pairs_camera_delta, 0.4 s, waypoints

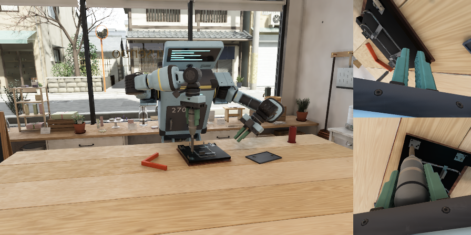R 72 20 1051, 1 98 21, -69 -14 71, 37. L 307 106 1173, -67 73 17, 57 64 -52, 11. Base. Camera 1201, -1 -98 -21

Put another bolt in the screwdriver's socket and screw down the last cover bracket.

R: position x=+0 y=-1 z=+0 grip=-10 | L: position x=+40 y=+6 z=-4 rotation rx=-18.0 ry=+26.2 rz=-5.1 | base forward=+0 left=+0 turn_left=+0.0
